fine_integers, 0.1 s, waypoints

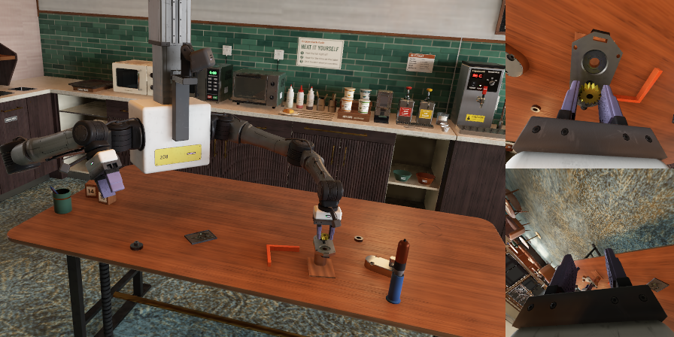R 527 -399 392, 55 15 -82, -79 -21 -57, 47. L 664 317 143, 0 1 -100, -59 -81 -1, 33. Base. Camera 1663 -708 867, -78 54 -33, 55 83 6
52744,-39866,39216,-20785,15907,-4942,4749,66418,31700,14310,-29747,9662,-11,3266,0,0,0

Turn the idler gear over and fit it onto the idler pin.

52738,-39776,39250,-20726,15949,-4861,4749,66523,31675,13686,-29865,9702,-36,0,7,-5,4
